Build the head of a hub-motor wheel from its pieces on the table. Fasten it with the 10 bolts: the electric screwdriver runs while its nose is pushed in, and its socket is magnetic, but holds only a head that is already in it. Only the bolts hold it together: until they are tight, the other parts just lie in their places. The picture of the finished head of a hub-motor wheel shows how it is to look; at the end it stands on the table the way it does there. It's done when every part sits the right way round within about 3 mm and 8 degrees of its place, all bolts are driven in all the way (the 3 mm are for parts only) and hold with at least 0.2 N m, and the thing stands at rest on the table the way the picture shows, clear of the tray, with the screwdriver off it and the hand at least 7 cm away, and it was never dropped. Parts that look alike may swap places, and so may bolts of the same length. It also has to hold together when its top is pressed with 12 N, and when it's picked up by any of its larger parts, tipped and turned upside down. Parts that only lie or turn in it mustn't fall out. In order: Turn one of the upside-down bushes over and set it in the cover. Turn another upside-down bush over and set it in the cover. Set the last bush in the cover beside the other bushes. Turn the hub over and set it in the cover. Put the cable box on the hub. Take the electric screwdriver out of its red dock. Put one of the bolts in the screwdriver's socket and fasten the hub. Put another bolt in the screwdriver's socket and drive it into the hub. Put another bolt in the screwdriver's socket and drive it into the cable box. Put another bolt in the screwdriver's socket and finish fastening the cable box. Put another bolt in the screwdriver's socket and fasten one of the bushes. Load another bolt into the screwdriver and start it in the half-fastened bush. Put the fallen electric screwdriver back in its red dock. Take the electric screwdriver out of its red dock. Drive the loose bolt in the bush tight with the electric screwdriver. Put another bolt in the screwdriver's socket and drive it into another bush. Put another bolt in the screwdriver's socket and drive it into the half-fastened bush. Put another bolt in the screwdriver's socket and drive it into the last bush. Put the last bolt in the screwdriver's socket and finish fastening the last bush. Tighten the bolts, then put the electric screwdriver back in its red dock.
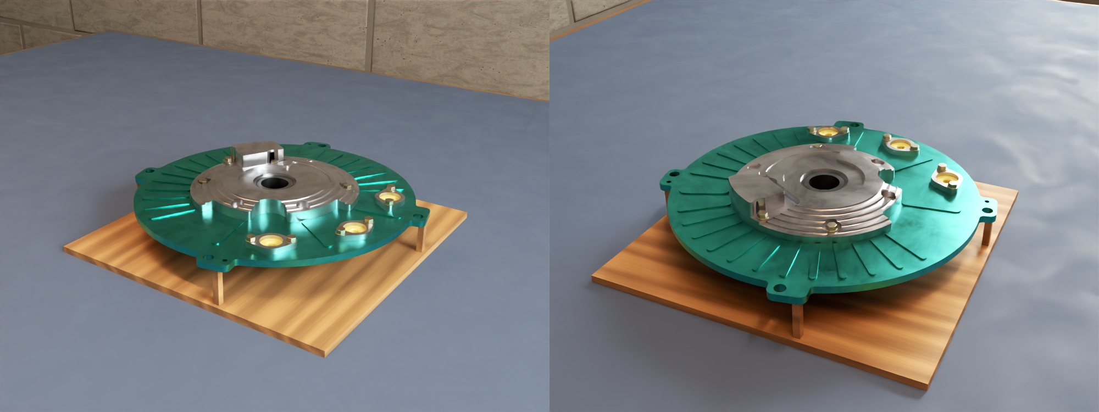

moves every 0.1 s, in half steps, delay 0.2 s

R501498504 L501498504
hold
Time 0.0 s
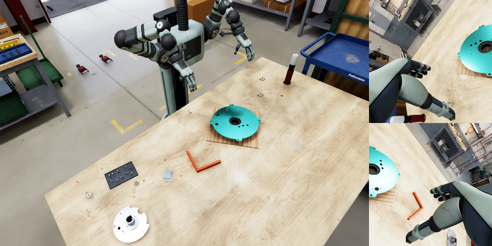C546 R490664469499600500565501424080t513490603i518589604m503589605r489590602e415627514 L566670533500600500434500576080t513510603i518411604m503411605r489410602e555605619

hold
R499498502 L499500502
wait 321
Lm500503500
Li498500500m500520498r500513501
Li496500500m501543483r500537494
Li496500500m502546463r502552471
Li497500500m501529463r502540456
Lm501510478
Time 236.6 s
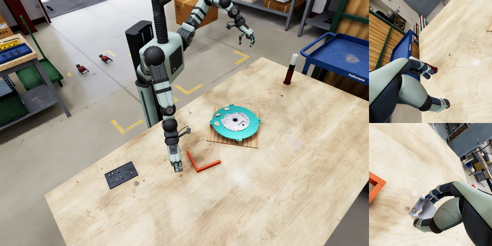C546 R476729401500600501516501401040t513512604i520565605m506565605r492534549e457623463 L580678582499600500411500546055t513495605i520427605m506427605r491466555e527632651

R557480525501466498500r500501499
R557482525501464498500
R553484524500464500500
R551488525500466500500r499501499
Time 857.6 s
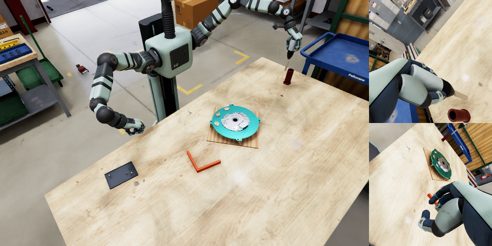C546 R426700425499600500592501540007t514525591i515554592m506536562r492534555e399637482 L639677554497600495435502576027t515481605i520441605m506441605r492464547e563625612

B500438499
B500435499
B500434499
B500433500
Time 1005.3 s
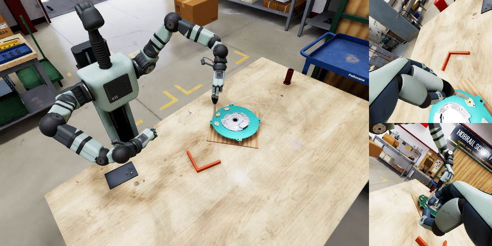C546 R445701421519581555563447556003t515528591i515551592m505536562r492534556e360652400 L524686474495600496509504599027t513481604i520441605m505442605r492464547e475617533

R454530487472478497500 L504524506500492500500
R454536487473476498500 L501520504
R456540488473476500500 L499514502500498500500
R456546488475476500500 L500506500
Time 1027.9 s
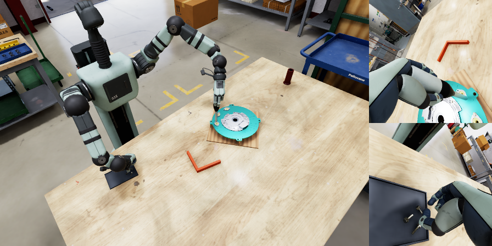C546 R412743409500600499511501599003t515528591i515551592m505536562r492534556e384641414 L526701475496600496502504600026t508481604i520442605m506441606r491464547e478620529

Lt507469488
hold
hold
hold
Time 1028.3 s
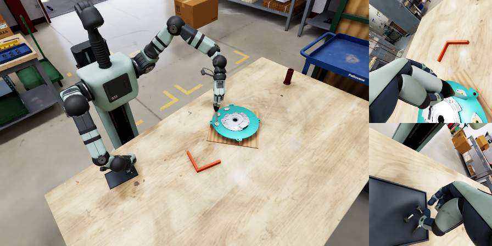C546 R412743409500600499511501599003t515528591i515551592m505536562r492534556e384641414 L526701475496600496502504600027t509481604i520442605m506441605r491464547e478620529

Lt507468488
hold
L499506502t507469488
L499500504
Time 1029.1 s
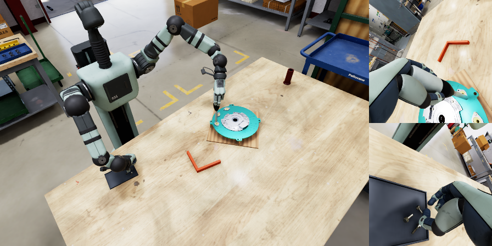C546 R413744409500600500511501599003t515528591i515551592m505536562r492534556e384641414 L526699476495600497502503600027t511481604i520441605m506441605r491464547e478620530

L494478500
L496490501t504470489
hold
hold
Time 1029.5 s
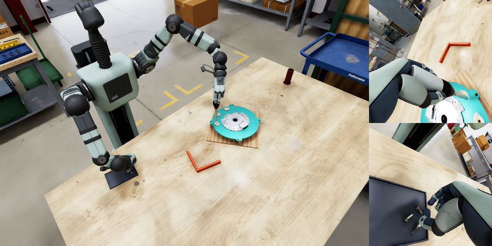C546 R413743409500600499511501599003t515528591i515551592m505536562r492534556e384641414 L526696476496600497502503600027t513481605i520441605m505442605r491464547e477619531

hold
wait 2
Lt503470489
hold
hold
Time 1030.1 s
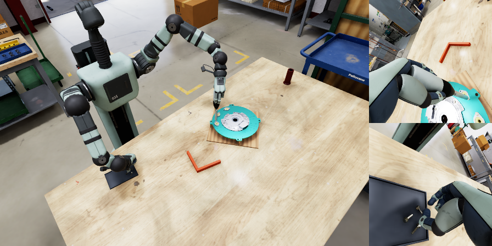C546 R413743409500600499511501599003t515528591i515551592m505536562r492534556e384641414 L526696476495600497502503600027t513481605i520441605m505442605r491464547e477619531

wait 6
Lt502470489
hold
hold
hold
hold
hold
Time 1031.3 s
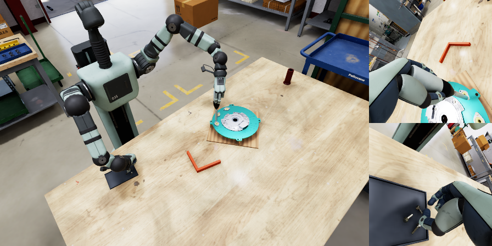C546 R413743409500600499511501599003t515528591i515551592m505536562r492534556e384641414 L526696476495600497502503600027t512481605i520441605m505442605r491464547e477619531

hold
hold
hold
Lt504471489
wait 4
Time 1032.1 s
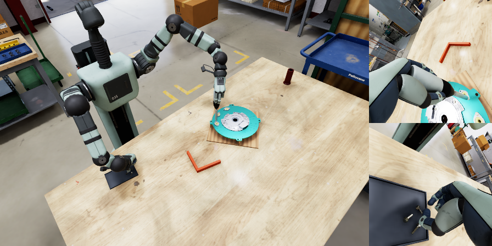C546 R413743409500600499511501599003t515528591i515551592m505536562r492534556e384641414 L526696476495600497502503600027t513481605i520441605m505442605r491464547e477619531

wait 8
L497502501
L497506501
L497506501
L496504501
hold
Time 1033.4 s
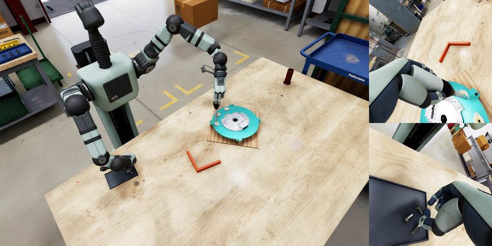C546 R413743409500600499511501599003t515528591i515551592m505536562r492534556e384641414 L526697476495600497502503600027t513481605i520441605m505442605r491464547e477619530

hold
hold
Lt503471489
hold
hold
hold
L497496501
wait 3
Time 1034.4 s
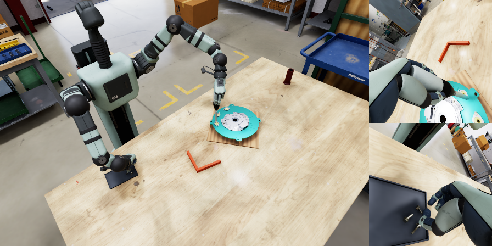C546 R413743409500600499511501599003t515528591i515551592m505536562r492534556e384641414 L526698476495600497502503600027t513481605i520441605m505442605r491464547e477619530

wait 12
Lt502471489
hold
hold
Lt503471489
Lm500514494
hold
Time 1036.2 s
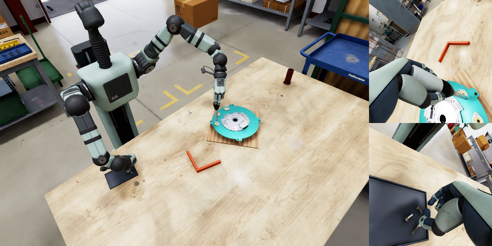C546 R413743409500600499511501599003t515528591i515551592m505536562r492534556e384641414 L526698476495600497502503600027t512481604i520441605m505442605r491464547e477619530

hold
hold
Lt504470489
hold
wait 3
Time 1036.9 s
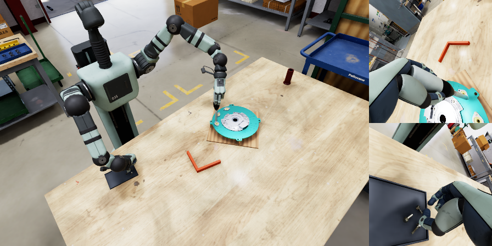C546 R413743409500600499511501599003t515528591i515551592m505536562r492534556e384641414 L526698476495600497502503600027t512481605i520441605m505442605r491464547e477619530

L496498499
hold
L496500501
hold
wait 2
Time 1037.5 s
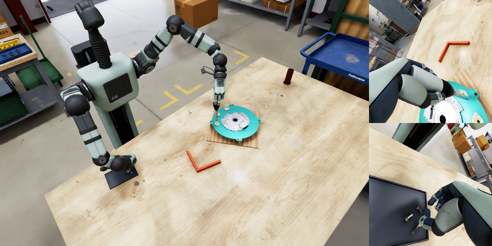C546 R413743409500600499511501599003t515528591i515551592m505536562r492534556e384641414 L526699475495600497502503600027t512481605i520441605m505442605r491464547e477619530

L497498501
hold
hold
Lt504470489
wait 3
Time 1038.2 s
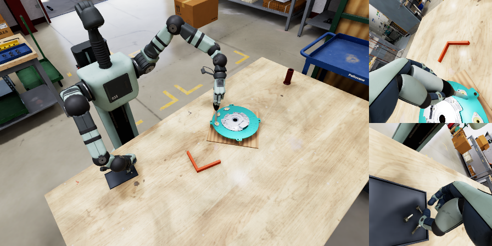C546 R413743409500600499511501599003t515528591i515551592m505536562r492534556e384641414 L526699476496600497502504600027t513481605i520441605m505442605r491464547e478620530

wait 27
L497496501
L497494501
L497492501
hold
hold
hold
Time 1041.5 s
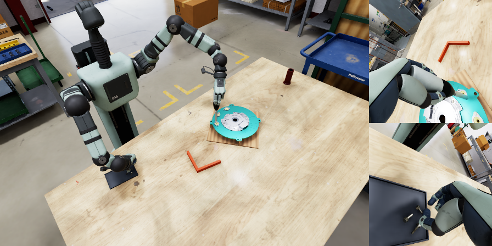C546 R413743409500600499511501599003t515528591i515551592m505536562r492534556e384641414 L526698476495600497502503600027t513481605i520441605m505442605r491464547e477619530

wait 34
L498498499
hold
L499500502
hold
hold
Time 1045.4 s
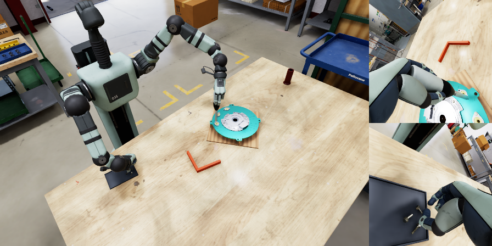C546 R413743409500600499511501599003t515528591i515551592m505536562r492534556e384641414 L526699475495600497502503600027t513481605i520441605m505442605r491464547e478620530

L496498501
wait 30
Lm499513495
hold
hold
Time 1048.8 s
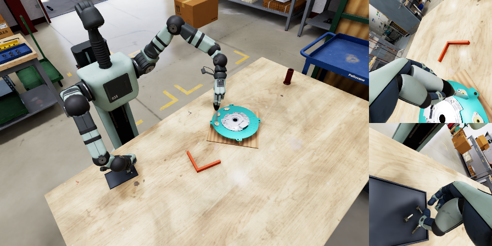C546 R413743409500600499511501599003t515528591i515551592m505536562r492534556e384641414 L526699476496600497502504600027t513481605i520441605m505442605r491464547e478620530

Lt503469488m500514494
L497502501t503468488i499516495
L497504501
L497506501i498516495
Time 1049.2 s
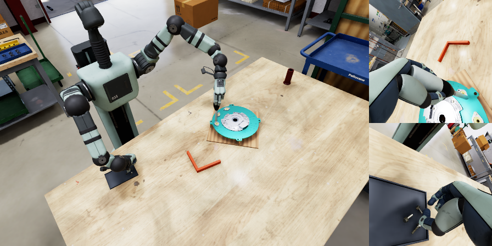C546 R413743409500600499511501599003t515528591i515551592m505536562r492534556e384641414 L526699476495600497502504600027t513481605i519441605m504442605r492464547e478620530

hold
hold
L497506501
L497504501
